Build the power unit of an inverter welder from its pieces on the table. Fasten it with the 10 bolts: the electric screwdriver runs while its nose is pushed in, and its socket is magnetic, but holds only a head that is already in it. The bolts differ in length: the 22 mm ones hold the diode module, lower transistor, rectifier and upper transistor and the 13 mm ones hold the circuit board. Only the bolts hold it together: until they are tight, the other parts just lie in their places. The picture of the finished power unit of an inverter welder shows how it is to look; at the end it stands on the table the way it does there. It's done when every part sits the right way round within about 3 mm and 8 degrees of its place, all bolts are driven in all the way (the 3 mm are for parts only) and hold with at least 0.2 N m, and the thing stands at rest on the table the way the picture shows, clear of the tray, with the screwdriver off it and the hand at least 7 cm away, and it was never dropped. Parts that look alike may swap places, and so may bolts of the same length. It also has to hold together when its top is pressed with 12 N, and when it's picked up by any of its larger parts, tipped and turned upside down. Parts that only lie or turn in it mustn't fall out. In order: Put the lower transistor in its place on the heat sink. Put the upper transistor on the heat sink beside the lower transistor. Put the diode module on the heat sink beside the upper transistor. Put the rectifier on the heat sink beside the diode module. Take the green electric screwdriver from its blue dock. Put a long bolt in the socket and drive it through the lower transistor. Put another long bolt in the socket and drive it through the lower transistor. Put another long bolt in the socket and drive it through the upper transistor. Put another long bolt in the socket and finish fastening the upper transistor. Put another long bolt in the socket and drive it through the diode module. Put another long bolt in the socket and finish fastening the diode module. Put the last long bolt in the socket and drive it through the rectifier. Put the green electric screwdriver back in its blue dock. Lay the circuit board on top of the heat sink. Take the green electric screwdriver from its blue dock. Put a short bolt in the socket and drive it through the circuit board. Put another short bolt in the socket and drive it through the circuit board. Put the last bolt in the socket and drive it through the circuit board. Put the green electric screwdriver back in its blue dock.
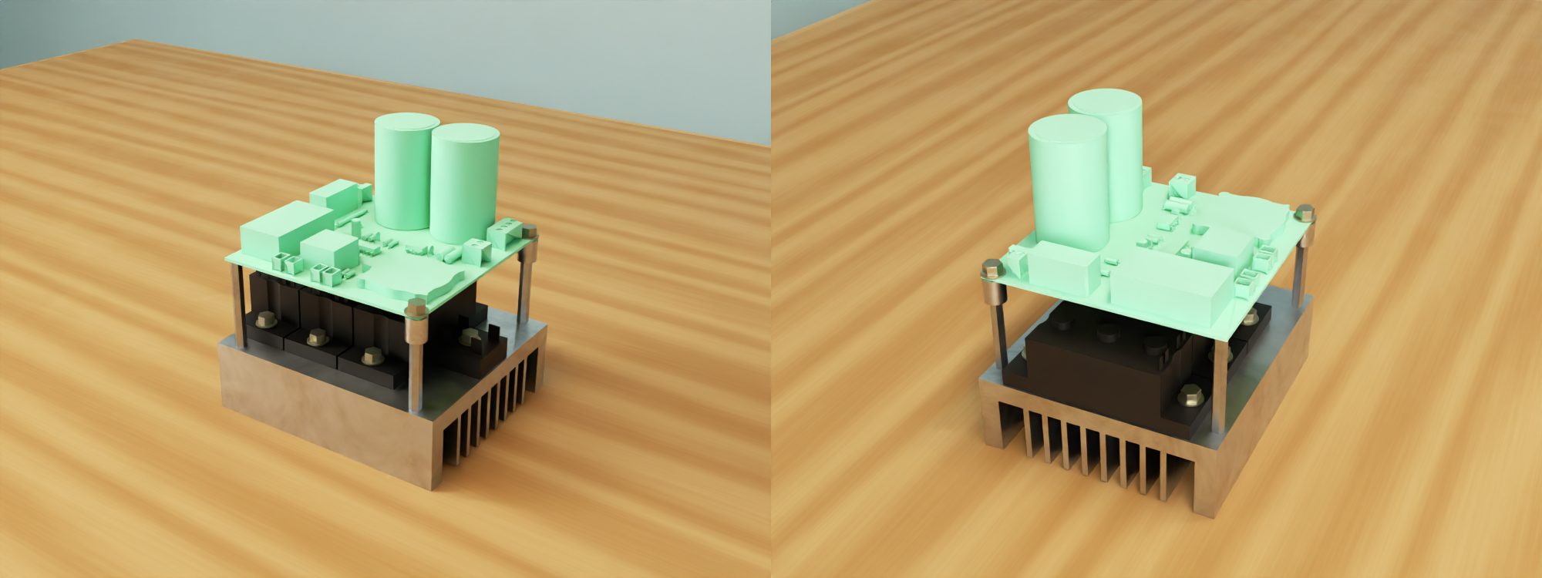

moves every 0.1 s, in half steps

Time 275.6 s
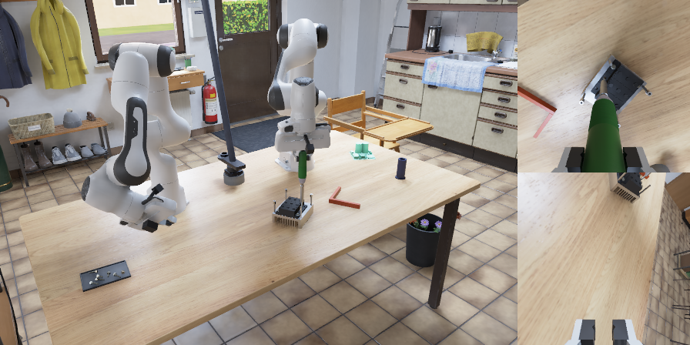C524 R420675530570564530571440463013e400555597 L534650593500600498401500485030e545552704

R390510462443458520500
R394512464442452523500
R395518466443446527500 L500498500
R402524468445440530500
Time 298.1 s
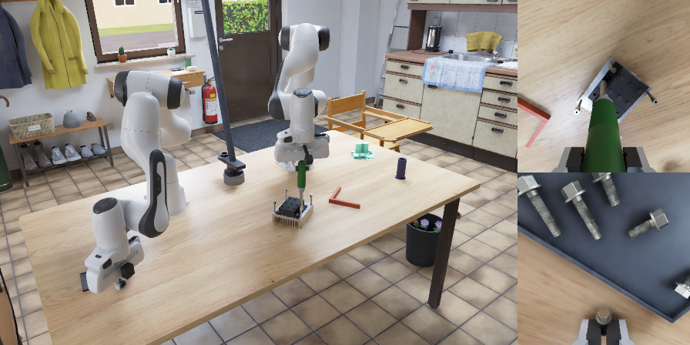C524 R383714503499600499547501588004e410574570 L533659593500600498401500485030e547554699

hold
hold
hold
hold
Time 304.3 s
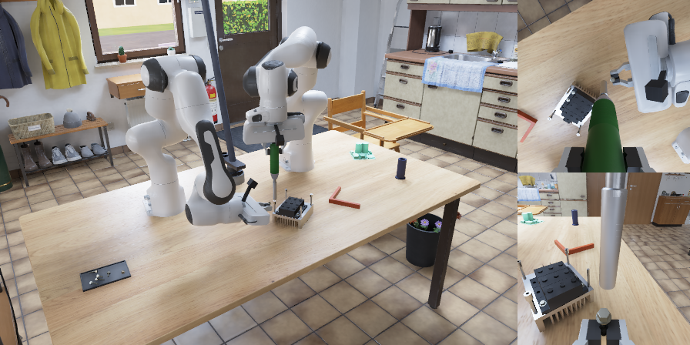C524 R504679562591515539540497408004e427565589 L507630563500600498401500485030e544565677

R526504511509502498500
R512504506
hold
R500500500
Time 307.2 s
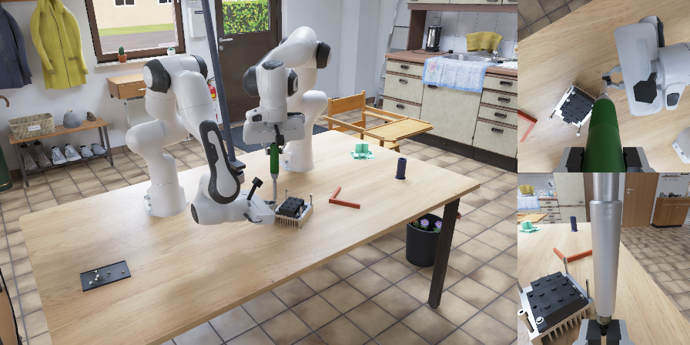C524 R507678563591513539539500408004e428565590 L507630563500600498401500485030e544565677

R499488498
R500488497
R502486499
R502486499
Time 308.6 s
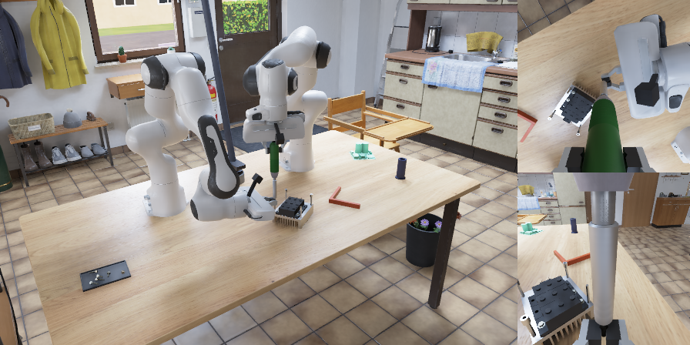C524 R507675563591513539539500408004e426563592 L507629563500600497401499485030e544565678

hold
R500500500
R502502499
R500504500
R499504498
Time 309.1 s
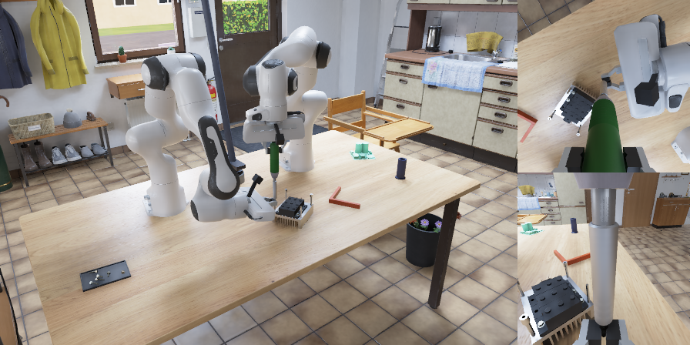C524 R508675563591513539539500408004e427564591 L507629562500600497401500485030e544565678

R499504498
hold
hold
hold
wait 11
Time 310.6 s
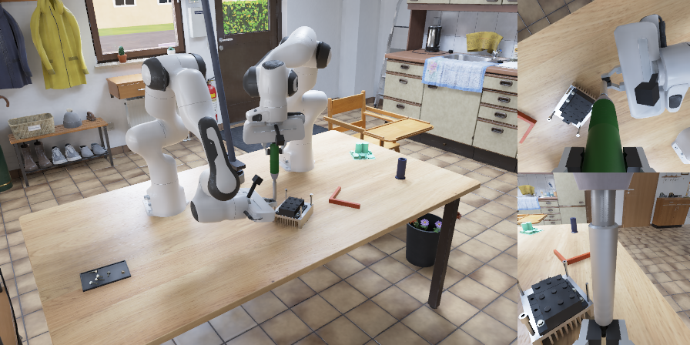C524 R508676563591513539539500408004e427564591 L507630562500600497401499485030e544565678

hold
hold
hold
hold
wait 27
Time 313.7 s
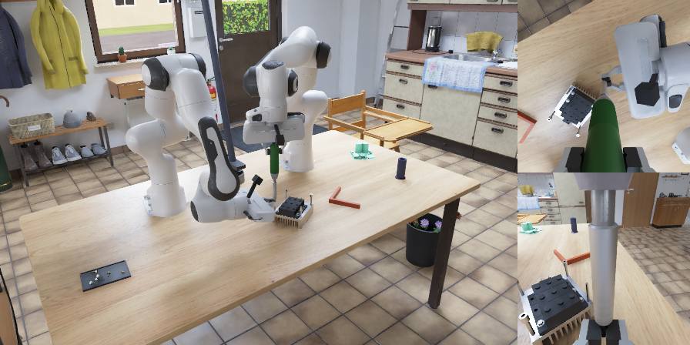C524 R508676563591513539539500408004e427564591 L507630562500600497401499485030e544565678

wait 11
R500500500500500500514
R500500500500500500510
hold
hold
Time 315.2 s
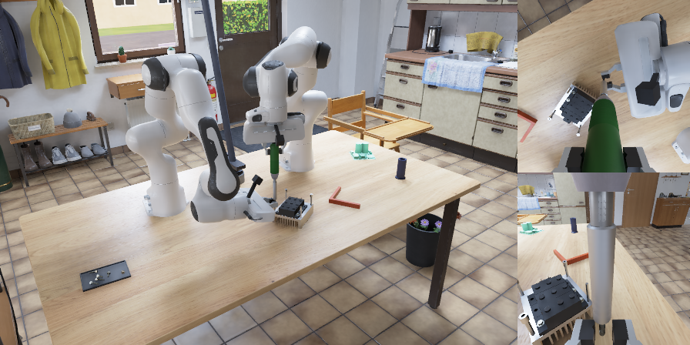C524 R508676563591513539539500408014e427564591 L507630563500600498401500485030e544565677

hold
R490500497
R480502493
R466500485
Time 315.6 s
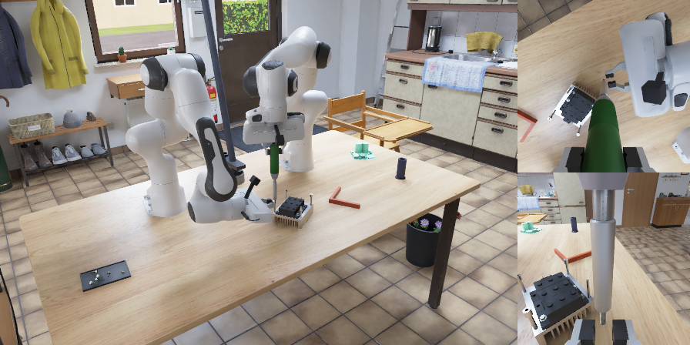C524 R505676562591513539539500408014e426564591 L507630563500600498401500485030e544565677

R457498482
R439498475500500503500 L502496509
R422498468500500507500 L505496521
R409496461499500508500 L512492546
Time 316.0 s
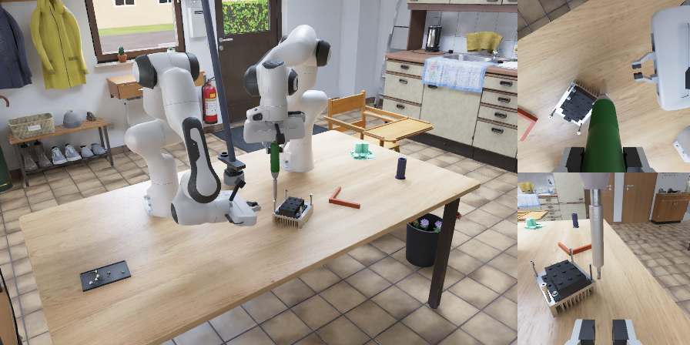C524 R490675556591516538539501408014e421562590 L508630566500600498401500485030e545564680

R401496461497500510500 L518492571
R399496461497500512500 L519492590
R399496461498500514500 L521502602
R400496462498500517500 L523516602
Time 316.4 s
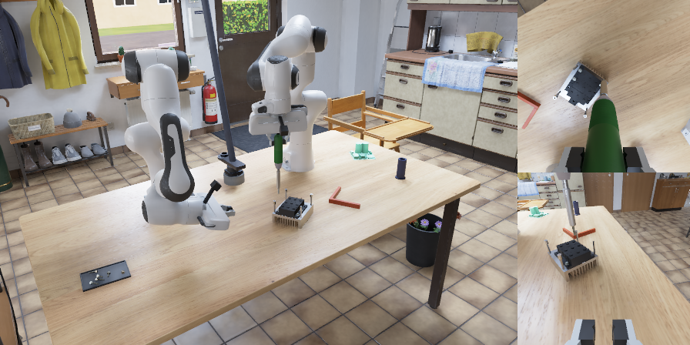C524 R468675547589525538538503408014e413560590 L512630586500600497401499486030e543554698

R398498463496500518500 L524530597
R399498465497500520500 L520548580
R399498468498500521500 L512562560
R397496469497502522500 L507566537
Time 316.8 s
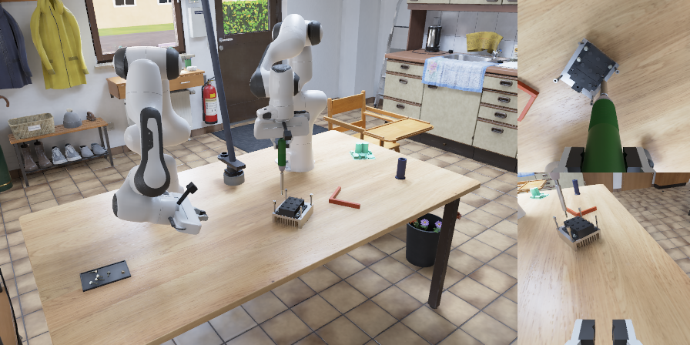C524 R446674540585539536537507407014e406557592 L516641601500600497401499485030e540550713

R394496471493502525500 L501558514
R393498470495502526500 L500542503
R395500469493502528500 L498530501
R395504469493502530500 L500514500
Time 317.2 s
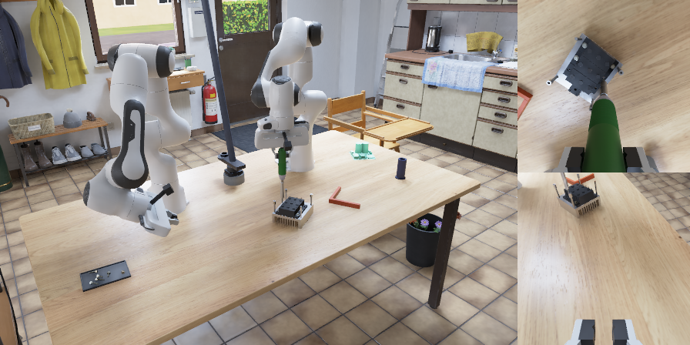C524 R423674534576556532533509406014e399555596 L516650602500600498401500485030e541551710

R396506470494504532500
R395508473493504535500
R394508474490506537500
R392510475490506540500
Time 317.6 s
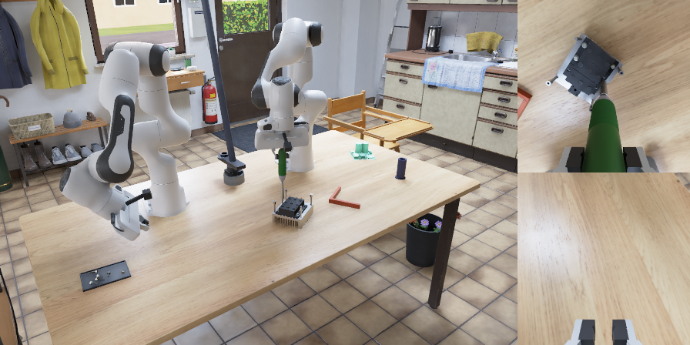C524 R400675528561575526526511404014e396554598 L516650602500600498401500485030e541551710

R392516478488508541500
R393522480488508544500
R391528481487508547500
R394540481484510549500
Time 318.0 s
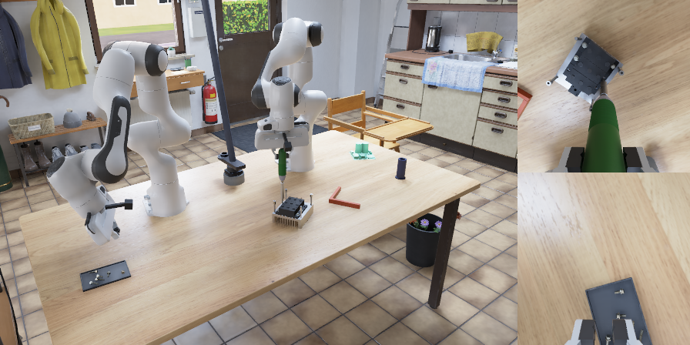C524 R377680524535592515517510402014e394554599 L516650602500600498401500485030e541551710

R401552484481512551500
R419568488481510549500e527518455
R438578491485510544500
R463578497488506531500
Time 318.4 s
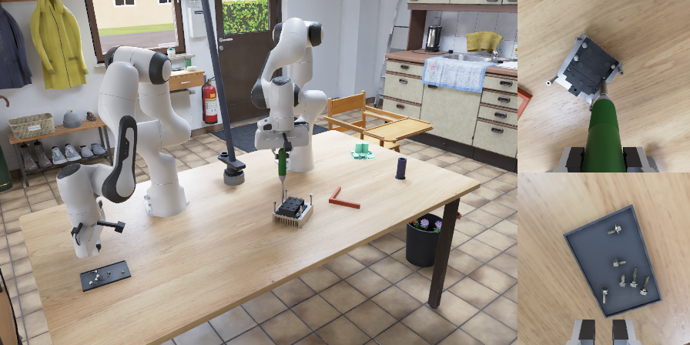C524 R360695522505600502507502400014e398558590 L516650602500600498401500485030e541551710

R484568499491504519500
R496550501
R502532499 L500498500
R500514497500500503500
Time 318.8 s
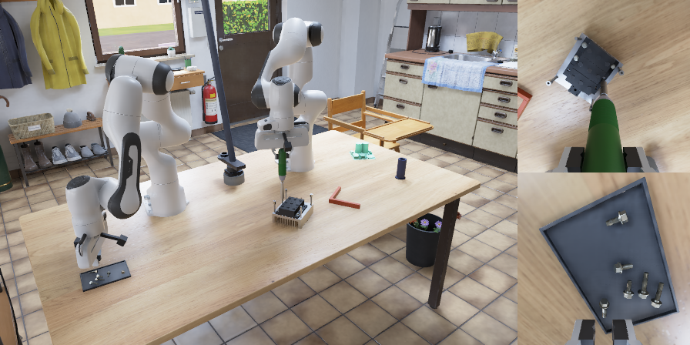C524 R359704521500600500506500400014e401564580 L516650602500600498401500485030e541551710

R502506499
hold
hold
hold
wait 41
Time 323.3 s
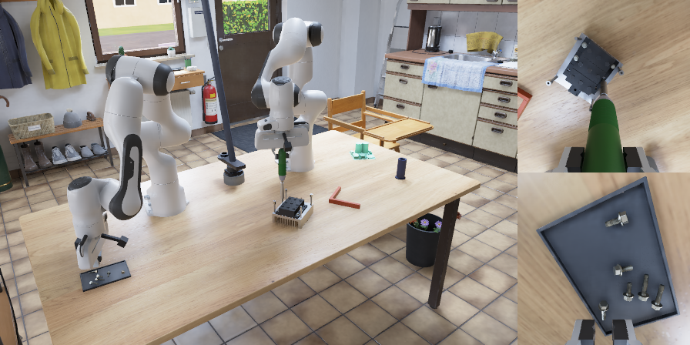C524 R360704521499600500506500400014e401565580 L516650602500600498401500485030e541551710

hold
hold
hold
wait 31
R496502501 L500500500
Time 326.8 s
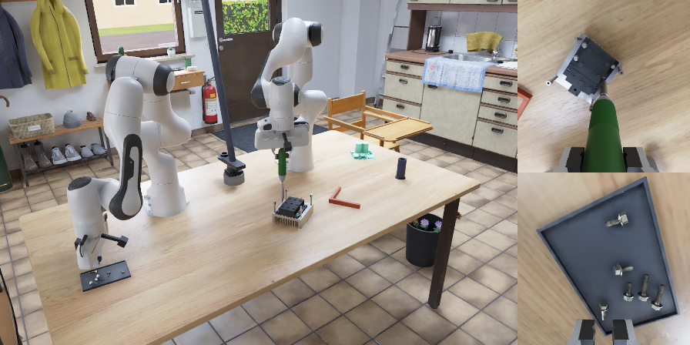C524 R360704521499600500506500400014e401565580 L516650602500600498401500485030e541551710

R490510500 L500506497
R484518499500500500505 L500510497
R487524500 L500510500
R492522499 L500506500
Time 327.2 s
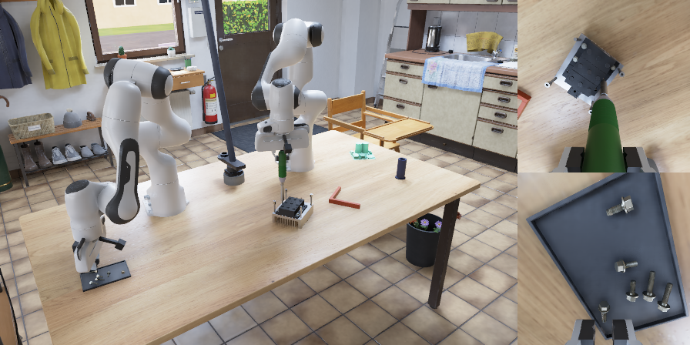C524 R357707521499600500506500400014e400567576 L516652602500600498401500485030e541551709

R494518499 L500504500
R497512500500502500497 L500502500
R500510500 L500502500
R502508499 L500504500
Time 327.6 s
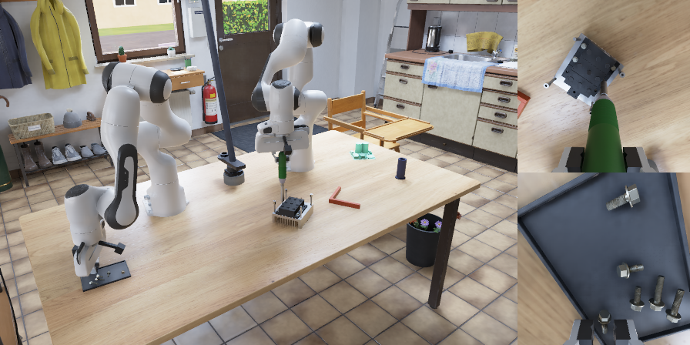C524 R356711521499600500505500400016e400569574 L516653602500600498401500485030e541551708

R500508500 L500504500
L500502500
R500504500 L499502498
L499504498
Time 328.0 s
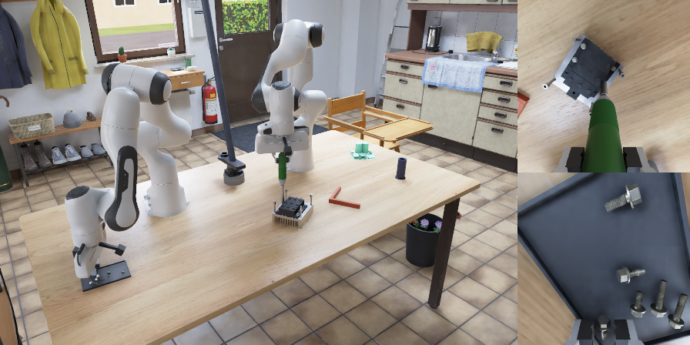C524 R356712521499600500505500400016e399570573 L516654602500600498401500485030e541551707

R500502500 L500504500
L501502502
hold
hold
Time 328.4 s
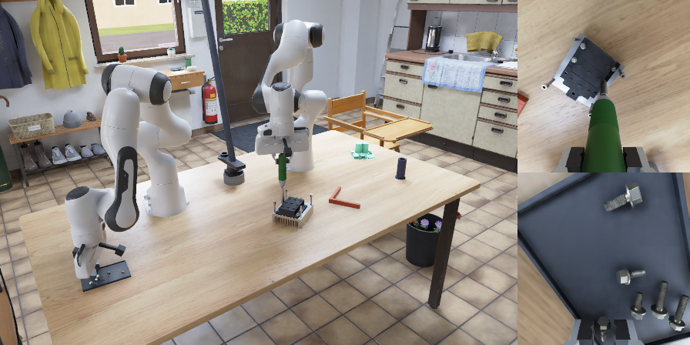C524 R356712521499600500505500400016e399570573 L516655602500600498401500485030e542552707

R500500500500500500495
hold
hold
R500500500500500500496
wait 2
R500500500500498500497
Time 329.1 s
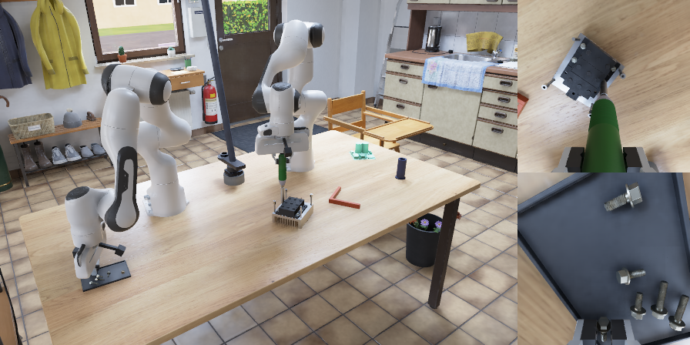C524 R356712521499600500505500400011e399570572 L516655602500600498401500485030e542552707

R500492500
R500482500
R500478490
R499486481
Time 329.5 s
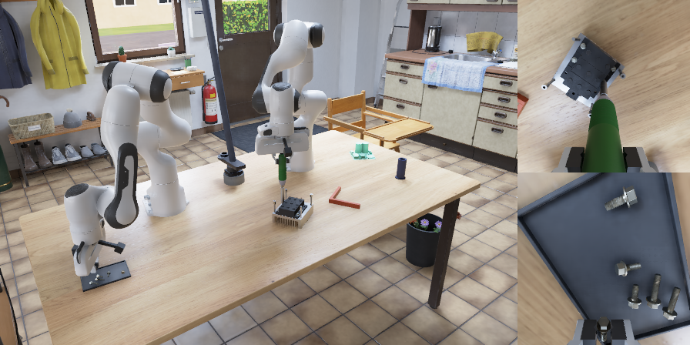C524 R356710521499600500506500400011e400568574 L516655602500600498401500485030e542552707

R497500482
R497514492
R500516497
R500512497
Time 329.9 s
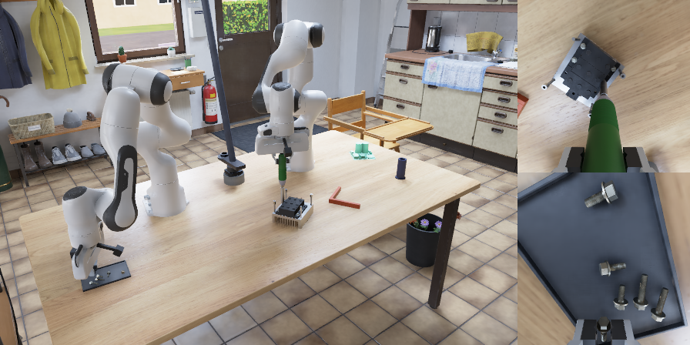C524 R356711518499600500506500400011e400570572 L516655602500600498401500485030e542552707

R502508499
R500508500
hold
R500502500500502500504
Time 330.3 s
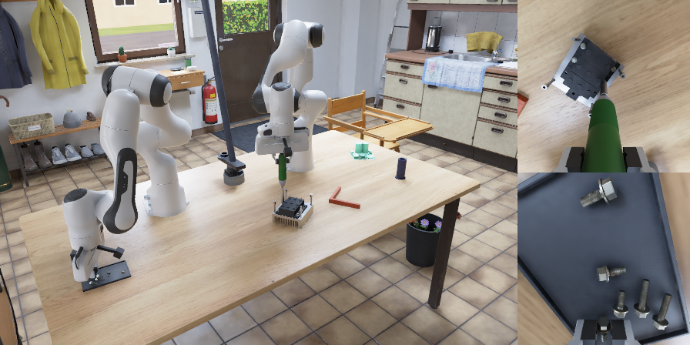C524 R356712518499600500506500400011e400571571 L516655602500600498401500485030e542552707

hold
hold
hold
R500498500
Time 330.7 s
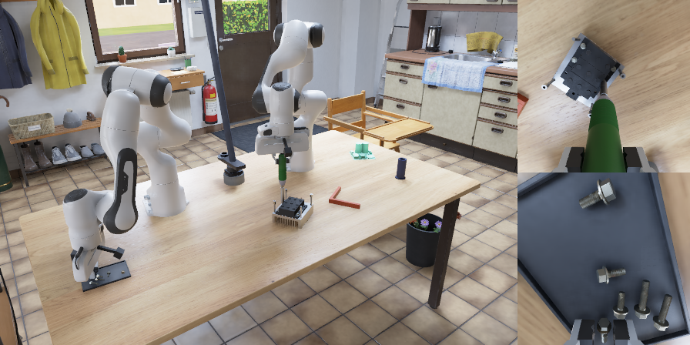C524 R356713518499600500505500400015e400571571 L516655602500600498401500485030e542552707

R498490501
R497482500
R494472499
R492468499500498500495
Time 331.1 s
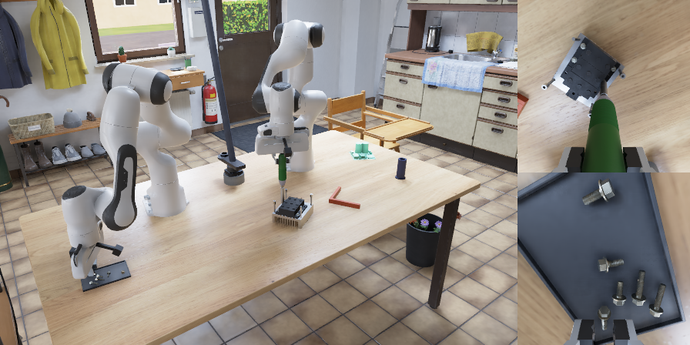C524 R356709518499600500505500400015e400569574 L516655602500600498401500485030e542552707

R486474498
R486484498
R492492499
hold
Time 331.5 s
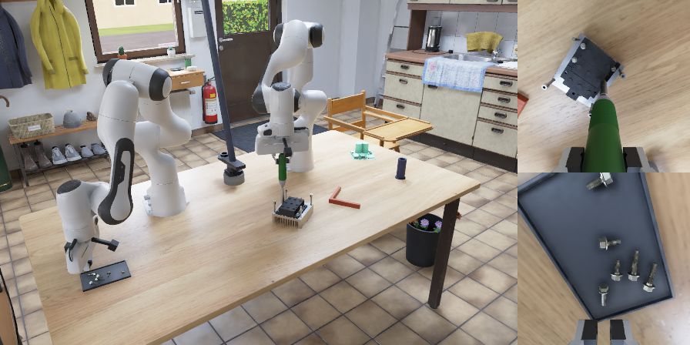C524 R353705518499600500506500400010e399567576 L516655602500600498401500485030e542552707

hold
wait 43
R500502500
R500510500500502500500 L500502500
R500518500
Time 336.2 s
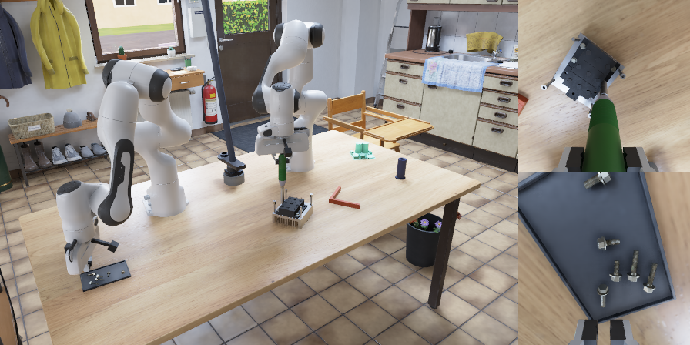C524 R353706517499600500505500400010e399568575 L516656602500600498401500485030e542552707

R500522500 L500504500
R500522500 L499502498
R498520501 L500506500
R501516502 L500506500
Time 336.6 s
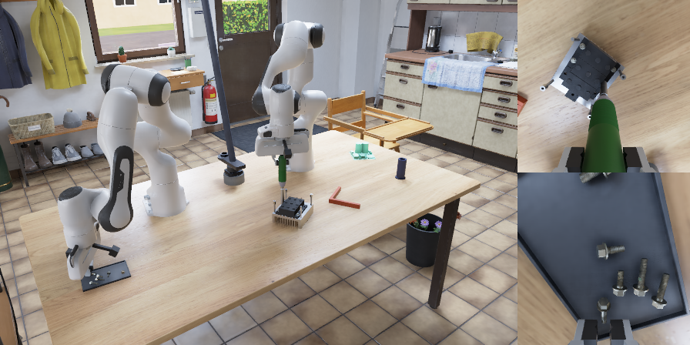C524 R353711518499600500505500400010e399571572 L516657602500600498401500485030e542552706

R500510500 L500508500
R500510500 L500508500
R502508499 L500508500
R502506499
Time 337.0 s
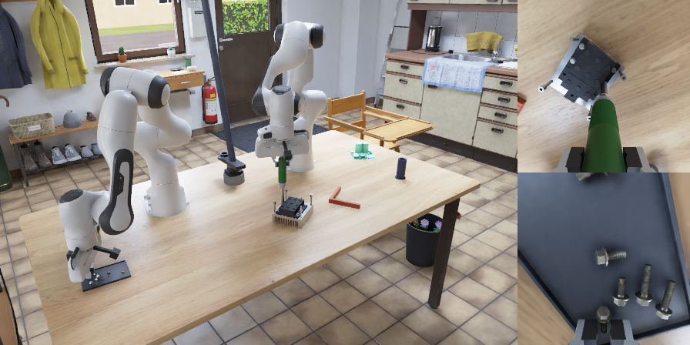C524 R353713518499600500505500400010e399572571 L516658602500600498401500485030e542552705

R500502500 L501510502
R498502501 L501510502
L501510502
R500502500
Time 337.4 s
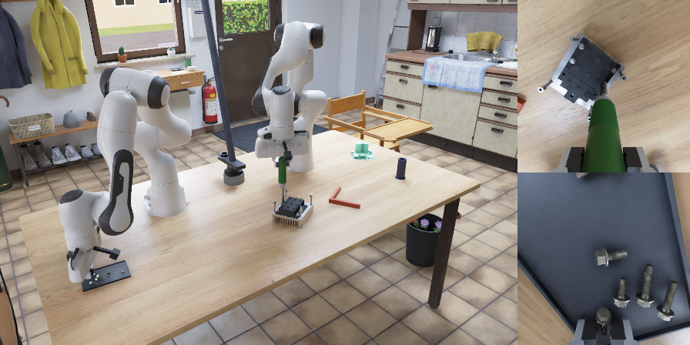C524 R353713518499600500505500400010e398572570 L516659602500600498401500485030e542552705

R500500500500500500497 L501510502
hold
R500500500
R500500500500500500497
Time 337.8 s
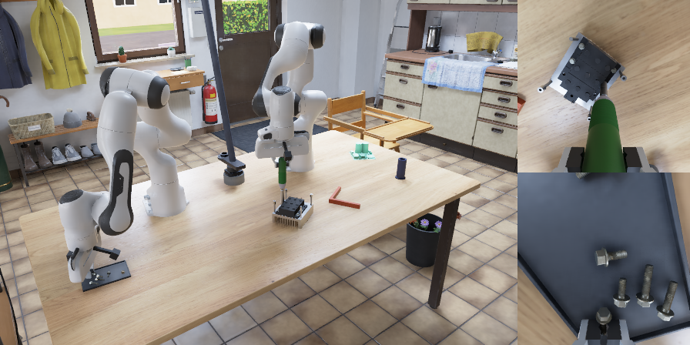C524 R353713518499600500505500400004e398572570 L516659602500600498401500485030e542552705

hold
hold
R500500500500500500505
hold
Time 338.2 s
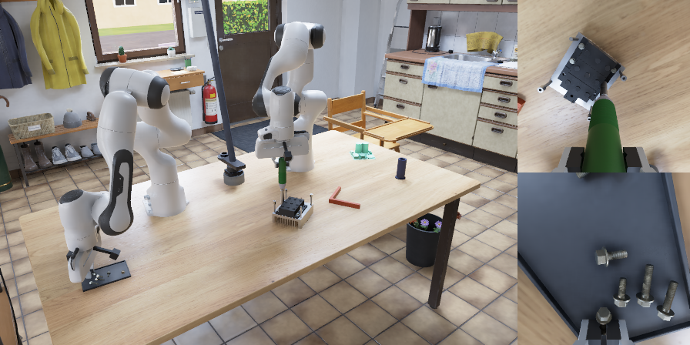C524 R353713518499600500505500400004e398572570 L516659602500600498401500485030e542552705

L500510500
hold
hold
L501508502
